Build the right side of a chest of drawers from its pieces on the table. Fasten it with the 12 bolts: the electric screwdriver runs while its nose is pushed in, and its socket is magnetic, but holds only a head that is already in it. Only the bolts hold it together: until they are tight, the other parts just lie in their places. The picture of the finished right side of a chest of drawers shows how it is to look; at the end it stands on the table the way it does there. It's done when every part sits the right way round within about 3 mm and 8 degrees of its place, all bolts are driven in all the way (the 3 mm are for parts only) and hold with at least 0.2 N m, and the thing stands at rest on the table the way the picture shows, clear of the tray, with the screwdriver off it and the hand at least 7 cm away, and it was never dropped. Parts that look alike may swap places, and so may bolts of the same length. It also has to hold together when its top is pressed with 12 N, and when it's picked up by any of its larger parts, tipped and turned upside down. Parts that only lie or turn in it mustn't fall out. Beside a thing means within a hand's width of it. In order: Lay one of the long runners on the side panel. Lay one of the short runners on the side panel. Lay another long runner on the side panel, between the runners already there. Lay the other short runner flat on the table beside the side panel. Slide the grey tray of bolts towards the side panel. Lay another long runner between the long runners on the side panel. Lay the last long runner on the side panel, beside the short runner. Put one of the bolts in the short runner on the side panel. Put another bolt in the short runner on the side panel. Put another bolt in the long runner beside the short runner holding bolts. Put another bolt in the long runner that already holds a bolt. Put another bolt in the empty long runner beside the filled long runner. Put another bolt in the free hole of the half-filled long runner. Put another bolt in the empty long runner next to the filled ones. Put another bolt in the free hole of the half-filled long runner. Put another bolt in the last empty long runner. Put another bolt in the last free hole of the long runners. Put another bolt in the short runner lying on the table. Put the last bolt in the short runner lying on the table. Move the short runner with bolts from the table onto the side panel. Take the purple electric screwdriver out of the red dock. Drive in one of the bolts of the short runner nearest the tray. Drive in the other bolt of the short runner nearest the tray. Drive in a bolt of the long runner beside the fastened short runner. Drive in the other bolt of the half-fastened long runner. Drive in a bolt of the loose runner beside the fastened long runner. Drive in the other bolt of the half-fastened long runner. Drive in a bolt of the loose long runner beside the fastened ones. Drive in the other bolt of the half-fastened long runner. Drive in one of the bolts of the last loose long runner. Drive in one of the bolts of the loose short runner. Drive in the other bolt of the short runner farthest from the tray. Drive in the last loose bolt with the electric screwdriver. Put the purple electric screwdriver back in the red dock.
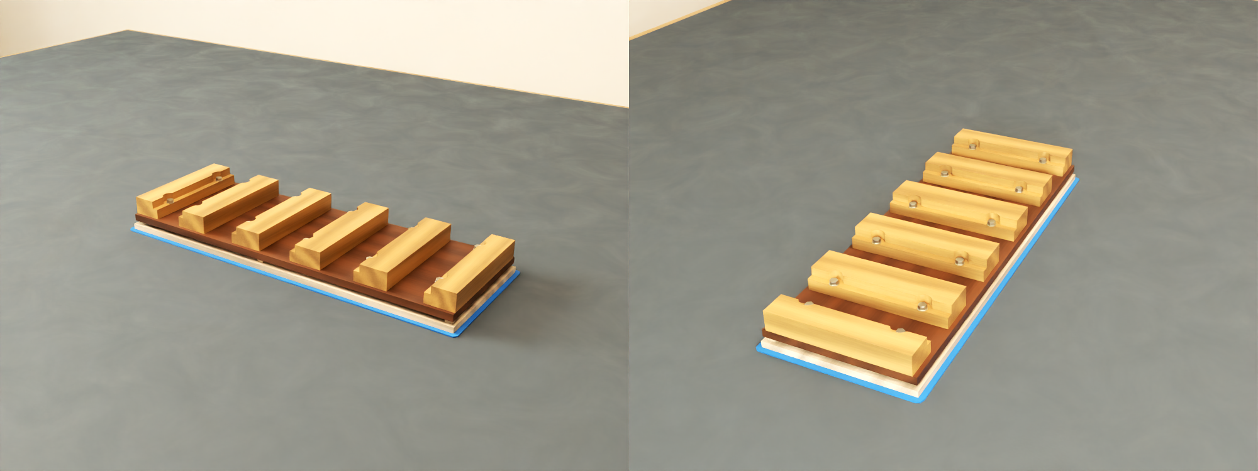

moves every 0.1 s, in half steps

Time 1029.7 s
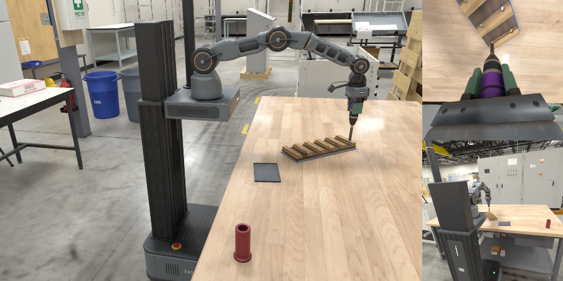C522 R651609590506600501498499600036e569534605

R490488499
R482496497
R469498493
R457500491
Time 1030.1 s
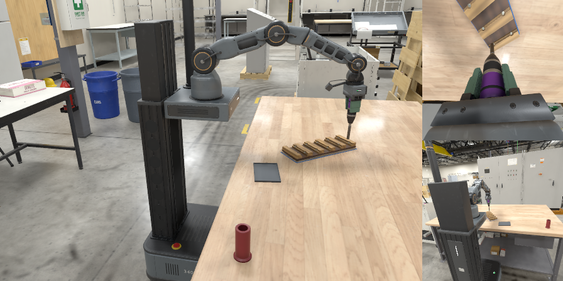C522 R647608590506600501498500600036e566528605

R450500491
R452500492
R464498495
R478498497
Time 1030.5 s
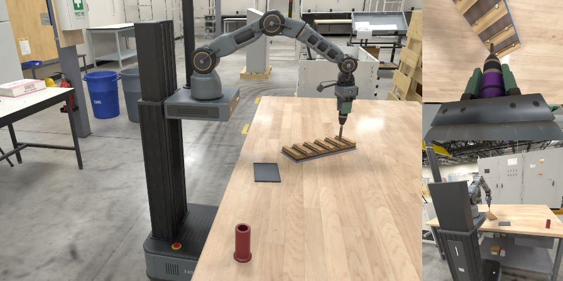C522 R638609588506600501498500600036e562518604

R490498499
hold
hold
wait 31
R499500498
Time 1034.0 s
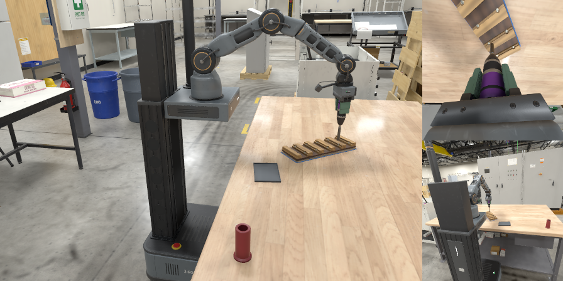C522 R637609588506600501498500600036e562517604

R500502494
R499504489
R500506487
R499506489
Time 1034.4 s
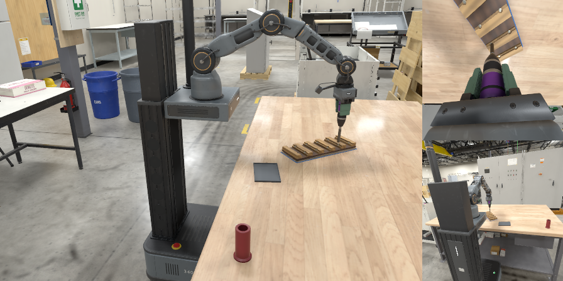C522 R637610586506600501498500600036e562518603

R500506492
R501504496
R501504498
R500502500
